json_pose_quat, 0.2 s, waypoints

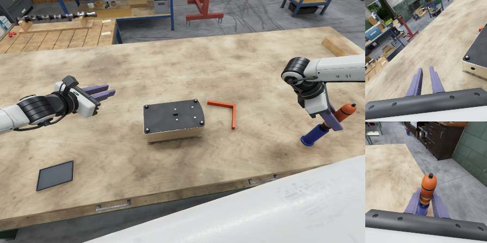R 304 -610 900, -48 -64 -60, -80 60 0, 32. L 670 127 907, 70 -50 -51, -70 -64 -32, 22. Base. Head -16 55. Camera 140 -20 1358, 56 -16 -82, -28 -96 0
{"right": {"position": [0.304, -0.610, 0.900], "rotation": [0.399, 0.401, -0.799, 0.202], "gripper": 0.032}, "left": {"position": [0.670, 0.127, 0.907], "rotation": [0.060, 0.762, -0.420, 0.490], "gripper": 0.022}, "base": [0.000, 0.000, 0.000], "head": [-0.280, 0.953]}

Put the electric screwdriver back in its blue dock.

{"right": {"position": [0.304, -0.610, 0.894], "rotation": [0.400, 0.401, -0.799, 0.203], "gripper": 0.000}, "left": {"rotation": [0.064, 0.765, -0.417, 0.486]}, "head": [-0.279, 0.953]}
